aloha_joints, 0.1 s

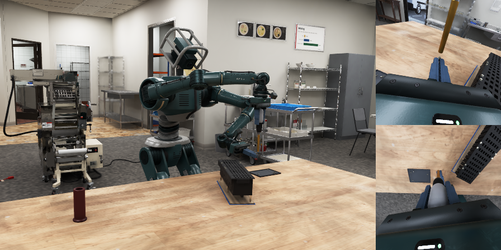R joints 106 -7 -104 45 113 -91 49, 554 40 296, 0 -1 -100, 0 -100 1, 35. L joints 81 12 -128 101 -5 -90 -53, 538 38 126, 98 0 -20, 0 -100 0, 2. Torso joints 397. Base. Camera 1454 -1353 502, -70 70 -14, 71 71 2
[1.408, 0.207, -2.228, 1.757, -0.095, -1.565, -0.924, 0.02, 1.855, -0.114, -1.819, 0.778, 1.966, -1.583, 0.859, 0.31, 0.397, 0.000, 0.000, 0.000]

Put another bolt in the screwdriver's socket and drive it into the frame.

[1.408, 0.207, -2.228, 1.757, -0.095, -1.565, -0.924, 0.04, 1.855, -0.102, -1.819, 0.809, 1.963, -1.573, 0.876, 0.00, 0.397, 0.000, 0.000, 0.000]
